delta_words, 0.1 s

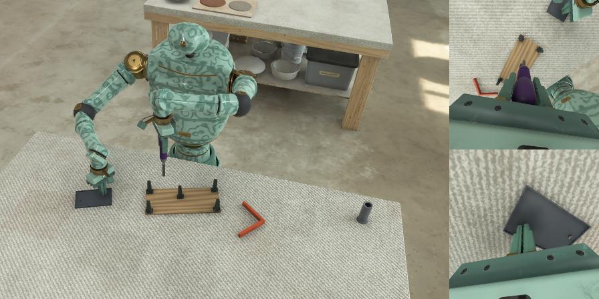R -414 1425 1368, 0 100 0, -59 0 -81, 2. L -154 1129 1334, -1 100 0, -39 0 92, 35. Base. Camera 1441, 5 65 76, 100 -7 0

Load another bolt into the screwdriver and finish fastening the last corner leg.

R down 2 away 1 close 1 L up 1 close 10 B500500500
